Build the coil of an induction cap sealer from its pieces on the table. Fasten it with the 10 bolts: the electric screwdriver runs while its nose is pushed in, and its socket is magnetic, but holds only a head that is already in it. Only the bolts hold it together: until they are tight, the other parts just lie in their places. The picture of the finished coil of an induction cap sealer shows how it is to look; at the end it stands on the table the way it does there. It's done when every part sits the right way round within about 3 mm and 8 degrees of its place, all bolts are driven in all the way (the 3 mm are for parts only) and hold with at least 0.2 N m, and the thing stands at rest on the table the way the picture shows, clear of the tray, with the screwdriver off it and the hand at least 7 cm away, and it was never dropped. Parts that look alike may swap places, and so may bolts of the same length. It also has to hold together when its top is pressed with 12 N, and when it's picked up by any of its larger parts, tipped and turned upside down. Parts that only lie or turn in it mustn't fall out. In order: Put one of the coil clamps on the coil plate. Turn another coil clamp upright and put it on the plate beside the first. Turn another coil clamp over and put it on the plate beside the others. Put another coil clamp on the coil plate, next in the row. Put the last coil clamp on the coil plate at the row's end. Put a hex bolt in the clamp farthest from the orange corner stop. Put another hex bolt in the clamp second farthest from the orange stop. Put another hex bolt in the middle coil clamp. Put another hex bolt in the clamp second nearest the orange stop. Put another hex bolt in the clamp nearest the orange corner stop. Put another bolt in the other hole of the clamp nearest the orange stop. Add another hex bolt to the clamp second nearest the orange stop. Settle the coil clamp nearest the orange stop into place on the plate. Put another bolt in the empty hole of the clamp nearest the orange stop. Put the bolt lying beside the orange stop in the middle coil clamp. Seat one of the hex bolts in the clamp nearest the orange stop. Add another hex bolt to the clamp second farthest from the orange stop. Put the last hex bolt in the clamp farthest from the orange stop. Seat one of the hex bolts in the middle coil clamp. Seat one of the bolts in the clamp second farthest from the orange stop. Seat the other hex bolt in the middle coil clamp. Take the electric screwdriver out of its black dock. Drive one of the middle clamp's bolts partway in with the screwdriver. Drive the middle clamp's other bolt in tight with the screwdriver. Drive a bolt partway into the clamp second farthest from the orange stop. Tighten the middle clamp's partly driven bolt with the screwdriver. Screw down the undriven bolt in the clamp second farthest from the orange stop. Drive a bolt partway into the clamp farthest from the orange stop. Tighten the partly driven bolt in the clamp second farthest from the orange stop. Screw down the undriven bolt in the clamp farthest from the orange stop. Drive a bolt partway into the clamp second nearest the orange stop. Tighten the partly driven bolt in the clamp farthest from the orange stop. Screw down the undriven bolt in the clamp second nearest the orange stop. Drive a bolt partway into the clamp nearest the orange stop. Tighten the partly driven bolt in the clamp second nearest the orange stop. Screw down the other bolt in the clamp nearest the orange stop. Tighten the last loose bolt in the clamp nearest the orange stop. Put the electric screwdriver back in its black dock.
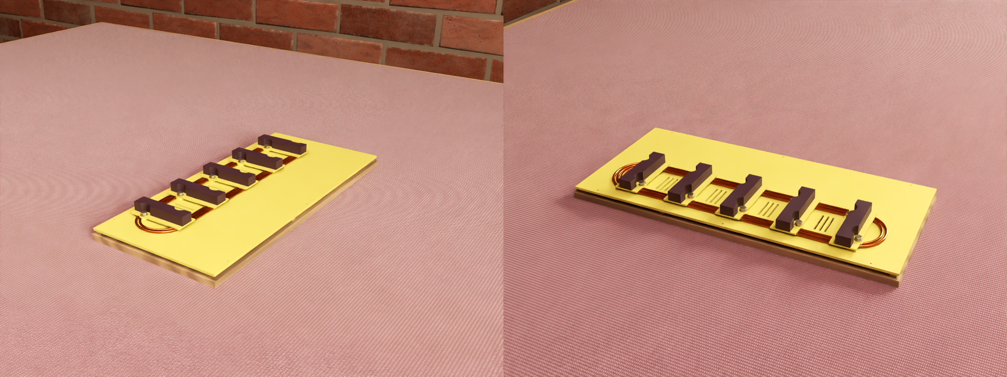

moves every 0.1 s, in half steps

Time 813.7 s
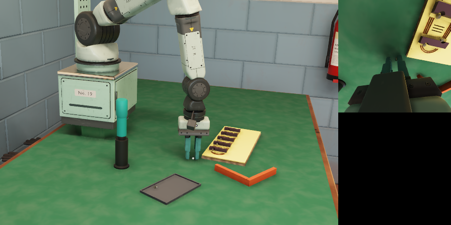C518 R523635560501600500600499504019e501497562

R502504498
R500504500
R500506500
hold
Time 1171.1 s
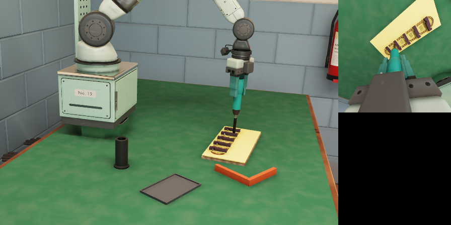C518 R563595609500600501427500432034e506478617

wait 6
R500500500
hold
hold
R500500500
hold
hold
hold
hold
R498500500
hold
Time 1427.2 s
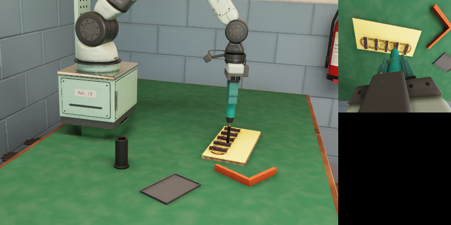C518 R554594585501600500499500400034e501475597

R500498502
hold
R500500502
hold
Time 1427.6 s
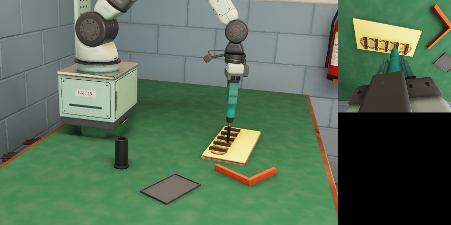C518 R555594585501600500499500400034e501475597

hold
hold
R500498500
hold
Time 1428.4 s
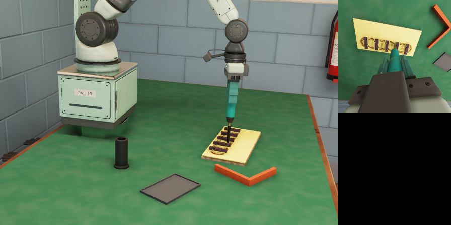C518 R554594585501600500499500400034e500475597

R500494500
R500494500
R500494500
hold
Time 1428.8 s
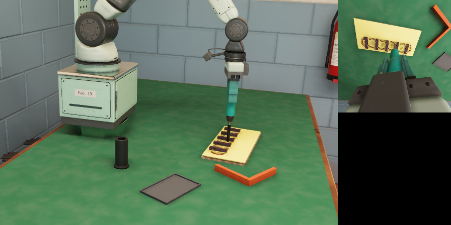C518 R554593585501600500499500400034e500474597

R500496500
R500494500
hold
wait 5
R502498500
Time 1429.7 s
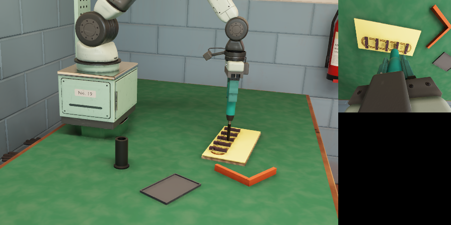C518 R554592585501600500499500400034e500474597

R507498495
R511498492
R511498492
R511498492
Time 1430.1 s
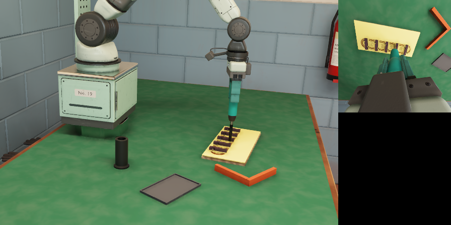C518 R556592584501600500499500400034e501475597

hold
R502498498
hold
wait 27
R496498501
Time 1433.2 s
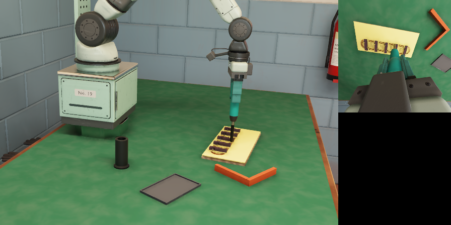C518 R557592583501600500499500400034e501475596

R490498502
R486498503
R486498503
R490498502
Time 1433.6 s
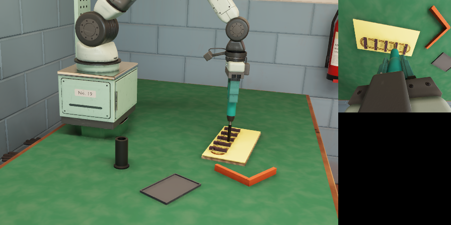C518 R555592584501600500499500400034e500474597

R494498501
hold
hold
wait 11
R500500500
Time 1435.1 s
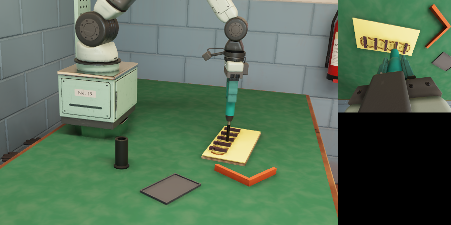C518 R554592584501600500499500400034e499474597

R500502500
R500502500
R500502500
R500502500
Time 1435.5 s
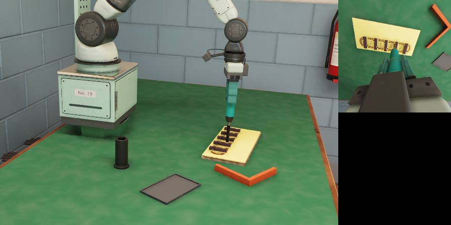C518 R554593584501600500499500400034e500474597

R500502500
hold
hold
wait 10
R500500500
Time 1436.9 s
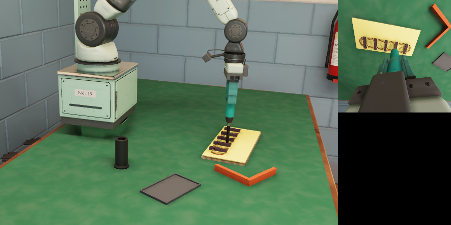C518 R554594584501600500499500400034e500474596

hold
R500500500
R500500500
R500500500
R500500500
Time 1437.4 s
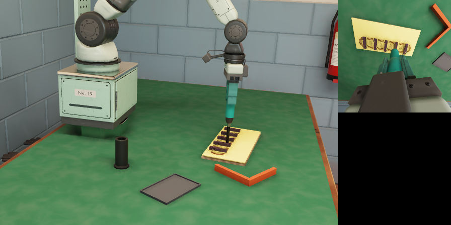C518 R554594584501600500499500400034e500475596

R500500500
R500500500
R500500500
R500500500
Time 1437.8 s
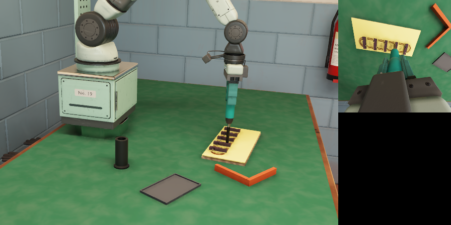C518 R554595584501600500499500400034e500475596

hold
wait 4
R500500500
R500504500
R500508500
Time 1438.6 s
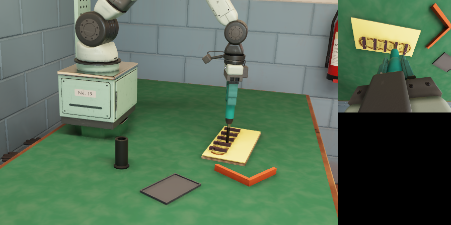C518 R554595584501600500499500400034e501475596

R500510500
hold
hold
hold
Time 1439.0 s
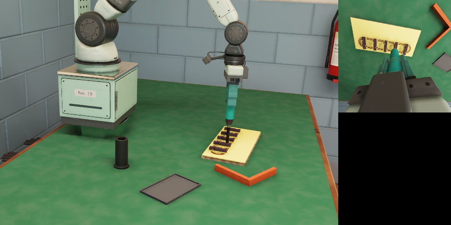C518 R554595584501600500499500400034e501475596

R500508500
hold
hold
hold
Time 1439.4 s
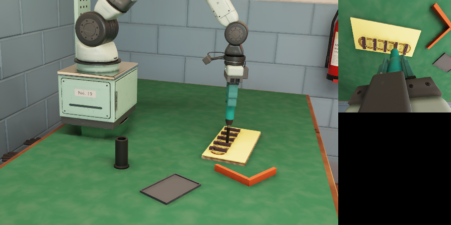C518 R554596584500600500499500400034e501476596

R500508502
hold
hold
hold
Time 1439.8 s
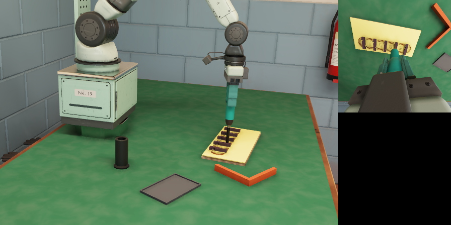C518 R554596584500600499499499400034e501476596

R498508500
hold
hold
R500508500
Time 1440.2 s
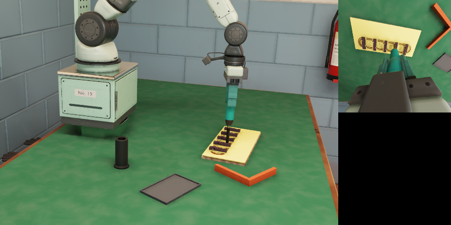C518 R554596584501600500499500400034e501476596

hold
hold
hold
hold
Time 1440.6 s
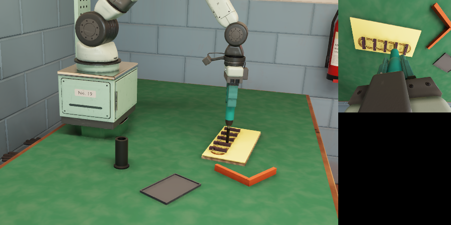C518 R554596584501600500499500400034e501476596

hold
R500508500
hold
hold
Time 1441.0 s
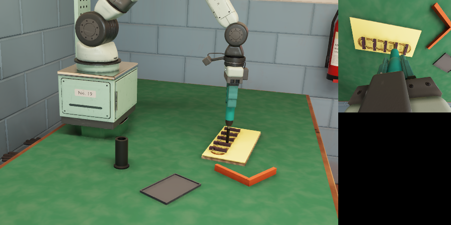C518 R554596584500600500499500400034e502476596

hold
R500510502
R500508502
hold
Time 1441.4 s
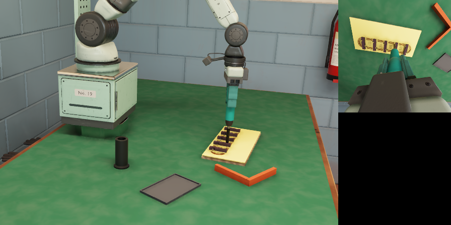C518 R554596584500600500499500400034e502476596

hold
hold
hold
hold
